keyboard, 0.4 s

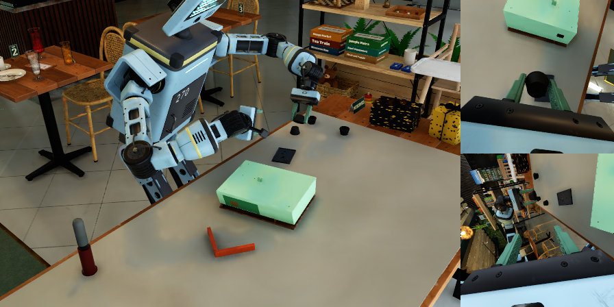R 68 771 1533, 41 39 83, -18 92 -34, 66. L 250 882 1766, -29 76 -58, -89 0 45, 45. Base. Camera 1060, -2 51 86, 100 4 0

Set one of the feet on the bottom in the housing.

R> d6 r19 w45 i17 l9 L> a62 r60 s48 k18 j9 x10
